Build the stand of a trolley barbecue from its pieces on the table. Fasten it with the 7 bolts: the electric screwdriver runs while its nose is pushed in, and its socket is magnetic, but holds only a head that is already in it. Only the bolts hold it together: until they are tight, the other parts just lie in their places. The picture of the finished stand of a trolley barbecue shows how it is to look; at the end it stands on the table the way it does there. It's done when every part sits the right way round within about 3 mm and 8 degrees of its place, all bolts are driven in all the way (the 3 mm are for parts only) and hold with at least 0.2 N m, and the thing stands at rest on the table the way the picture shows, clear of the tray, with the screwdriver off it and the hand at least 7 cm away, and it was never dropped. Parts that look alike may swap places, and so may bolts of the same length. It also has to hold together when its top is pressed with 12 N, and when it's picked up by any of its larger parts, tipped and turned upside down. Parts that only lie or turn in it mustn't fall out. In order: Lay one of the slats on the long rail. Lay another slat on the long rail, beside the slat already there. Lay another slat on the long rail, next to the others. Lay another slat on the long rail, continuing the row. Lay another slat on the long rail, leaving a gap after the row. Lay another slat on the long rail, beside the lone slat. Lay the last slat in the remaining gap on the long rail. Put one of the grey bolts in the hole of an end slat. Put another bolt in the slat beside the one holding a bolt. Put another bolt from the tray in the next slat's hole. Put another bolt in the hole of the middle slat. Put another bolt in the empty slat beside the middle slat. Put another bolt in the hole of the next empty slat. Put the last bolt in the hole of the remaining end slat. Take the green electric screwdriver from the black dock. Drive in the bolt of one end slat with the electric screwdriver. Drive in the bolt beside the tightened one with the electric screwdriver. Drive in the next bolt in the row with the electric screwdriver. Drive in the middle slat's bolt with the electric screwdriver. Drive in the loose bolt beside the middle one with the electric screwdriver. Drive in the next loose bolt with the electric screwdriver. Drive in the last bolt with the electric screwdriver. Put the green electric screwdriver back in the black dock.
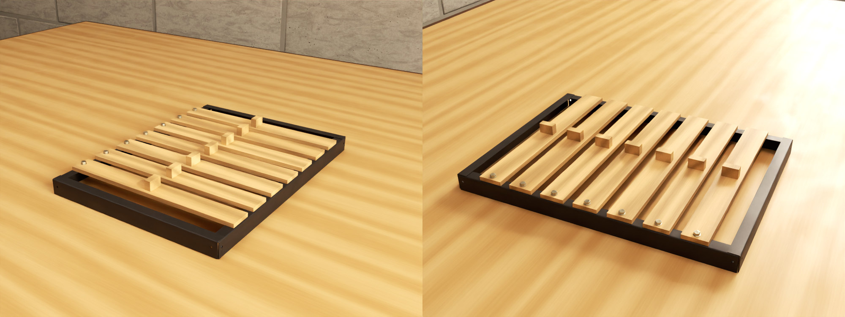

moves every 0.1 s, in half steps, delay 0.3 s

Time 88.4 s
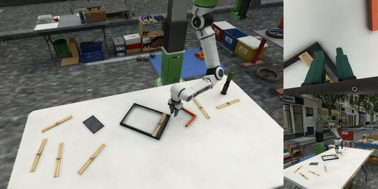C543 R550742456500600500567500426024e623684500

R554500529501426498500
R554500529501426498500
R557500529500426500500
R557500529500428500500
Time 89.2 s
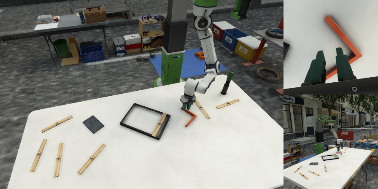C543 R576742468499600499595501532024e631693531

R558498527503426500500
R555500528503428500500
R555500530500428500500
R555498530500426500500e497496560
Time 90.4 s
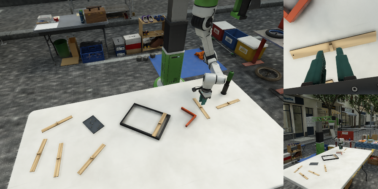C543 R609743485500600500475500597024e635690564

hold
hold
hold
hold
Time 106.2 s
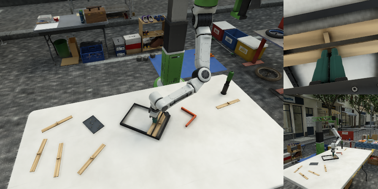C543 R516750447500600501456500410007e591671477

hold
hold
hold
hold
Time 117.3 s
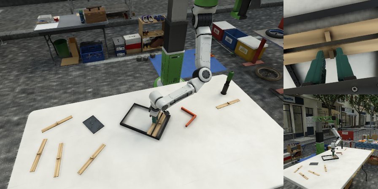C543 R516748447499600501456500410024e591671477

R598490535500514500500e601512532
R601496535501514498500
R604500532501514498500
R601502535501514498500
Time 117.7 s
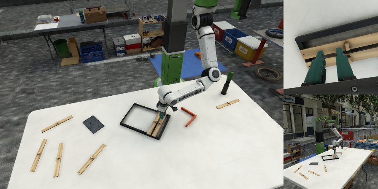C543 R532742452499600500450499413024e607673479

R601500535501514498500
R601500532501514498500
R599502531501514498500
R598504532503514500500
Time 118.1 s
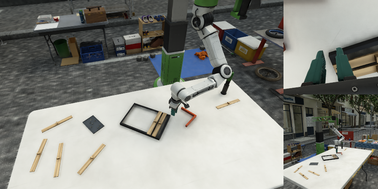C543 R553741459499600500441499419024e628673488

R600502533503514500500
R604502532500514500500
R602500530500514500500
R600498533501514498500
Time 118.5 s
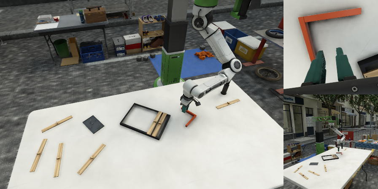C543 R574742465499600500433500426024e647669498

R598496532501514498500
R597498531500514500500
R599500531500514500500
R601502532500514500500
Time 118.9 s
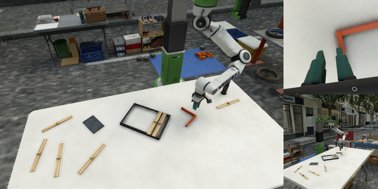C543 R596742472499600500426500433024e664660509

R601500532501514498500
R601498532501512498500
R600498533500512500500
R601498535500514500500
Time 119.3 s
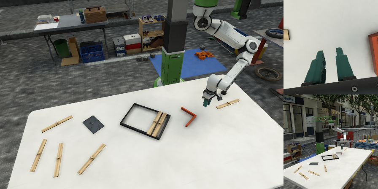C543 R617742478499600500419499441024e676648522

R598498535500514500500e524448559
R597498534500514500500e517458561
R596498535500514500500e508478575
R595500532500514500500
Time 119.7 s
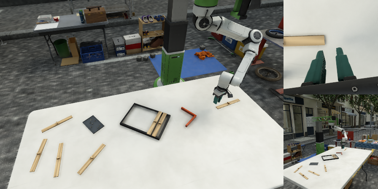C543 R639741485500600500414500449024e684636534

R585504529500512500500e503482549
R570508522500510500500
R544512516500506500500
R520516507
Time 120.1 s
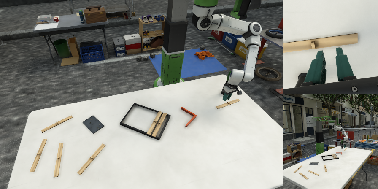C543 R659741492500600500409500458024e686629548

R504514501
hold
hold
R499500502
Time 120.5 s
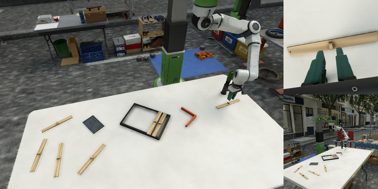C543 R667744495500600500408500462024e686628552

hold
R500500500
hold
hold
hold
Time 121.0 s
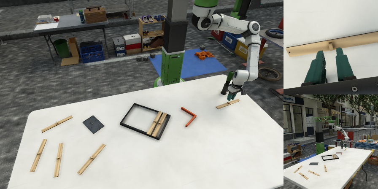C543 R667745495500600500408500461024e686629552

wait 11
R500502500
R498512499
R498524499
R498534499
R498536499
R500530500
R500520500
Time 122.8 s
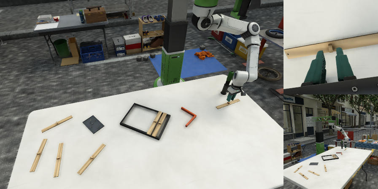C543 R667747495500600500408500461024e686631551

R500514500
R500510500
hold
hold
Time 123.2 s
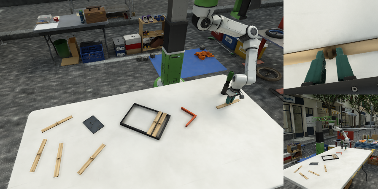C543 R667754495500600500408500461024e684636550

R500500500500500500476
hold
hold
hold
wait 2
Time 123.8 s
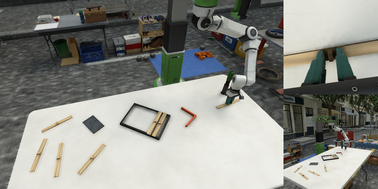C543 R667755495500600500408500462024e684637550

hold
hold
hold
hold
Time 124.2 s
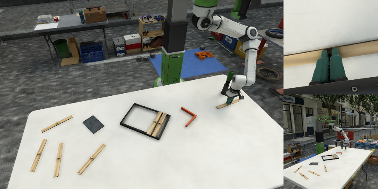C543 R667755495500600500408500462007e684637549

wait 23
R499496502
R499488502
R499474502
R488454498500498500500
R474442494500496500500
R446444484500494500500
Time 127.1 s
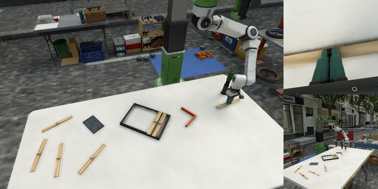C543 R667754495500600500408500462007e684636550

R420456475500490500500
R404472472502488501500
R398484472502488501500
R395492473500486500500
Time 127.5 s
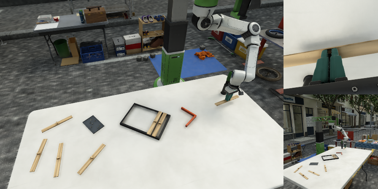C543 R658743492500600499409500458007e686630550

R397496471500486500500
R398500472500486500500
R399500471500488500500e468562445
R402500471500488500500
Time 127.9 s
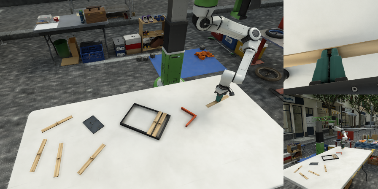C543 R640740487499600500413500451007e684636541

R402500471500486500500
R401498472498486499500
R398496472498488499500
R398496472500488500500e438558443
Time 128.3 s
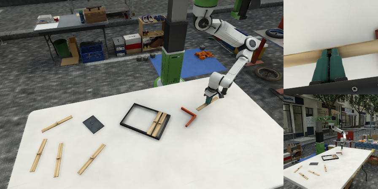C543 R618740481499600500418500442007e678648529

R398496472500486500500
R399500471500486500500
R399502471500488500500
R399500471499488502500
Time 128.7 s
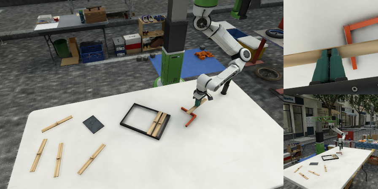C543 R594739475500600500425500434007e666660516

R400498474497486500500
R400498474498486499500
R401498472500488500500
R399498471499488502500
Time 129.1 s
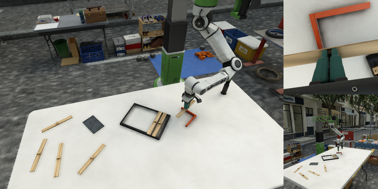C543 R575739469500600501431500428007e650671504

R399498471499486502500
R398498472499486502500
R398500472499486502500
R398500472497488500500
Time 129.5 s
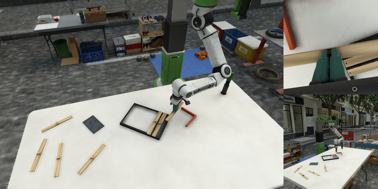C543 R551739463500600501439501420007e631677494

R399500471497488500500
R401502469499486502500
R403508469499486502500
R416520472499490502500
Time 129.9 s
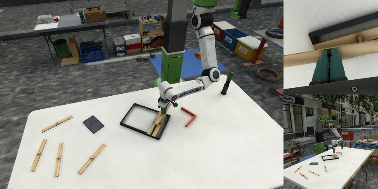C543 R529739458501600501448501415007e610678486

R437530479497492503500
R466530485
R488526490
R499520494
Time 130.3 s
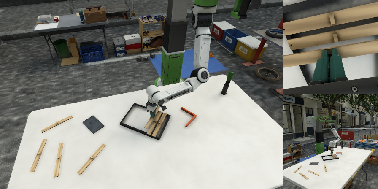C543 R511743452501600501455501411007e589674480

R500516497
R500508500
R500502500
hold
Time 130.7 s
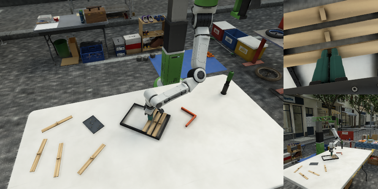C543 R508748451500600500457500410007e584673480

hold
hold
hold
hold
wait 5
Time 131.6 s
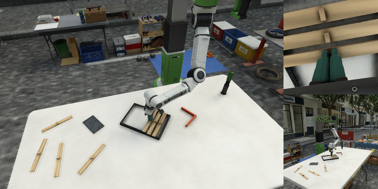C543 R508749451499600500456500410007e584674481

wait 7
R500500500
R497502500
R497504500
R500504500
R502504501
R502504501
hold
R500502500
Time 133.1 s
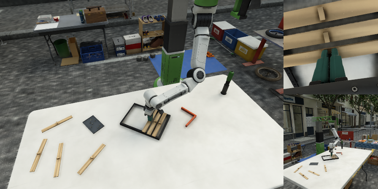C543 R507750451499600500456500410007e583674481

R499502502
R499504502
hold
R500500500
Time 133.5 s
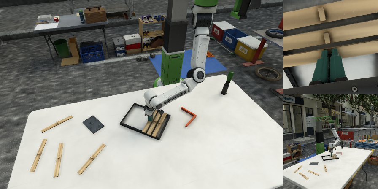C543 R508750451499600500457500410007e583674481

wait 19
R500500500500500500517
hold
hold
hold
hold
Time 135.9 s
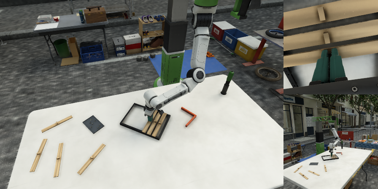C543 R507751451499600500456500410007e583674481

hold
hold
hold
hold
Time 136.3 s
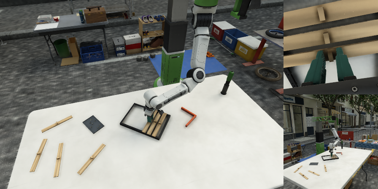C543 R507751451499600500456500410024e583674481

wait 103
R500496500
R500486500
R500474500
R500458500
R500450500
R498458499
R497474500
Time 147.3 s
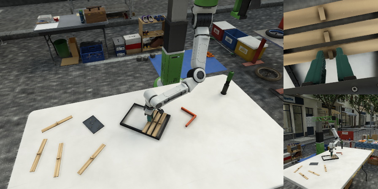C543 R507748451499600500456500410024e584673481

hold
hold
hold
hold
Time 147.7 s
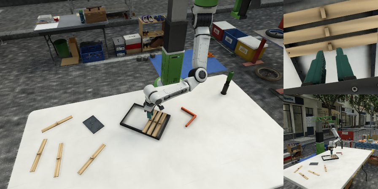C543 R507740451499600500456500410024e585672479

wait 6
B500498500
B500495500
B499491500
B499487500
B499484500
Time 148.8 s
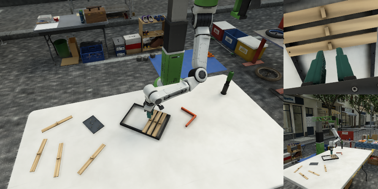C543 R507739451499600500456500410024e585672479

B498480500
B498477501
B498473501
B498470500
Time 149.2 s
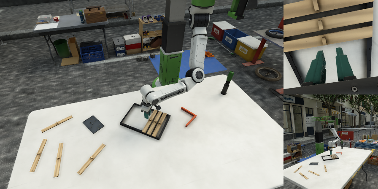C543 R501739450499600500456500410024e580672478

B497467500
B497463500
R500498500 B497460500
B497458500
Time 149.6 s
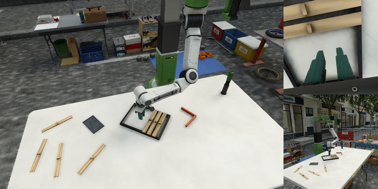C543 R490739448499600500457500410024e568672476

B497456501
B496453501
B496450500
B496448500
